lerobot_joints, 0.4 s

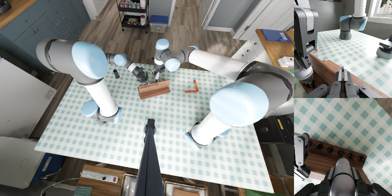R joints 34 13 102 116 90 -7, 441 -1 173, 1 1 -100, 65 -76 0, 35. L joints 2 11 123 85 35 36, 375 75 144, -46 -81 -38, -87 50 -1, 2. Camera -100 9 842, 42 6 -91, 15 -99 0
{"right_j1.pos": 34.3, "right_j2.pos": 12.7, "right_j3.pos": 102.3, "right_j4.pos": 115.5, "right_j5.pos": 90.5, "right_j6.pos": -6.6, "right_grip.pos": 41, "left_j1.pos": 2.4, "left_j2.pos": 11.2, "left_j3.pos": 122.7, "left_j4.pos": 85.3, "left_j5.pos": 34.7, "left_j6.pos": 35.7, "left_grip.pos": 2}

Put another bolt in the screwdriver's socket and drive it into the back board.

{"right_j1.pos": 34.2, "right_j2.pos": 12.8, "right_j3.pos": 102.7, "right_j4.pos": 116.3, "right_j5.pos": 90.4, "right_j6.pos": -6.5, "right_grip.pos": 31, "left_j1.pos": 2.3, "left_j2.pos": 11.3, "left_j3.pos": 122.9, "left_j4.pos": 85.8, "left_j5.pos": 34.7, "left_j6.pos": 35.9, "left_grip.pos": 0}
